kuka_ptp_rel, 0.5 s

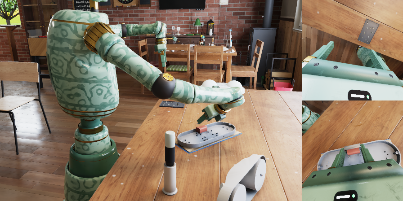R joints 53 43 -50 56 140 -108 -72, 495 -298 80, -19 69 -70, 96 28 1, 47. L joints 92 53 -83 110 115 -108 69, 488 249 248, 15 0 -99, -37 -93 -5, 110. Torso joints 332. Base. Camera -26 -1270 542, 25 91 -32, 96 -27 -2

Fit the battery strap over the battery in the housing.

R: PTP_REL {A1 -0.95, A2 0.08, A3 0.17, A4 0.62, A5 -0.63, A6 0.83, A7 -0.91}
R: GRIP(39.5)
